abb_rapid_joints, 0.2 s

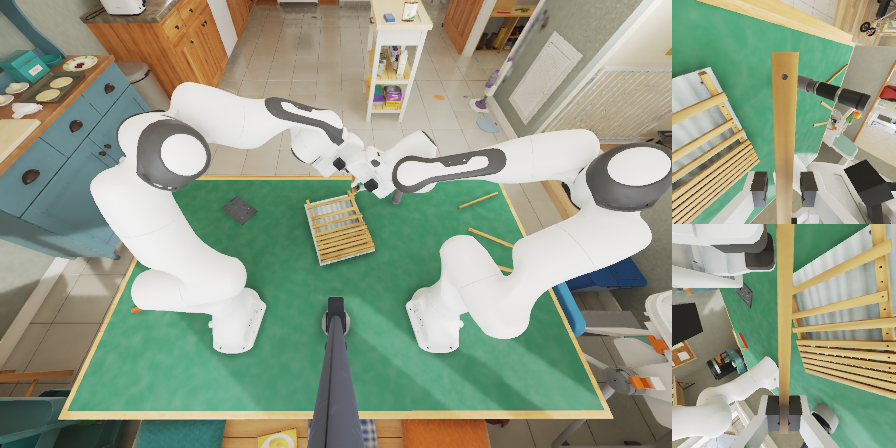R joints 106 -51 -85 152 -14 22 36, 437 -76 1011, -9 72 -69, -13 -69 -71, 6. L joints -9 24 47 118 44 35 -180, 545 -58 999, -12 -70 -71, 9 -72 69, 27. Head 0 60. Camera -93 0 1656, 50 0 -87, 0 -100 0
T_ROB_R: MoveAbsJ [106.1,-50.5,-84.6,152.2,-14.2,22.1,36.3], vmax, fine, tool0;
T_ROB_R: g_MoveTo 6.4;
T_ROB_L: MoveAbsJ [-9.4,24.0,47.0,117.5,44.2,35.0,-180.1], vmax, fine, tool0;
T_ROB_L: g_MoveTo 26.7;
Set_head [-0.1,60.0];

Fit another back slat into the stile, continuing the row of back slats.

T_ROB_R: g_MoveTo 0.0;
T_ROB_L: MoveAbsJ [-9.0,24.3,47.0,117.6,44.2,34.4,-180.2], vmax, fine, tool0;
Set_head [-0.1,60.1];
